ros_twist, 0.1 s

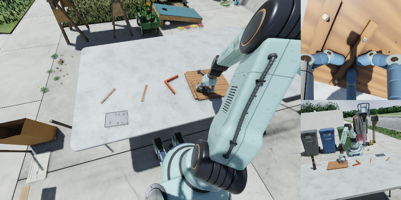R 364 -302 16, -1 -9 -100, -9 -99 9, 23, tips 0 -21 132, 16 10 132, -16 10 131. Base. Head -14 62. Camera 41 194 650, 46 -11 -88, -24 -97 0

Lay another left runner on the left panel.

twist: {linear: {x: 0.005, y: -0.001, z: 0.010}, angular: {x: 0.00, y: 0.00, z: 0.00}}
gripper: {position: 0.025}
thumb: {thumb_x: 0.000, thumb_y: 0.000, thumb_z: 0.000}
index: {index_x: 0.010, index_y: 0.001, index_z: 0.002}
middle: {middle_x: 0.000, middle_y: 0.000, middle_z: 0.000}
cmd_vel: {linear: {x: 0.000, y: 0.000}, angular: {z: 0.00}}
head: {pan: 0.00, tilt: 0.00}
